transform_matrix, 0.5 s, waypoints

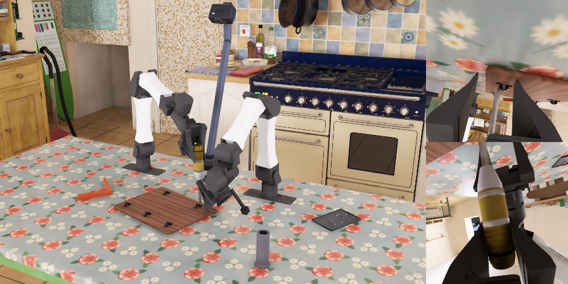R 281 117 956, 42 77 -48, -87 49 1, 36. L 287 178 784, -21 -63 -74, 96 -29 -3, 55. Camera 1764 1012 1600, -83 -47 -32, -49 87 -1
right matrix: -0.246 -0.872 0.424 0.281 -0.412 0.490 0.768 0.117 -0.878 0.014 -0.479 0.956; gripper: 0.036
left matrix: 0.194 0.958 -0.211 0.287 0.719 -0.286 -0.634 0.178 -0.668 -0.029 -0.744 0.784; gripper: 0.055

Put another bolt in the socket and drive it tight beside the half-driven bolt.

right matrix: -0.249 -0.871 0.423 0.282 -0.418 0.490 0.765 0.118 -0.874 0.014 -0.486 0.953; gripper: 0.026
left matrix: 0.196 0.958 -0.211 0.286 0.719 -0.287 -0.633 0.178 -0.666 -0.028 -0.745 0.784
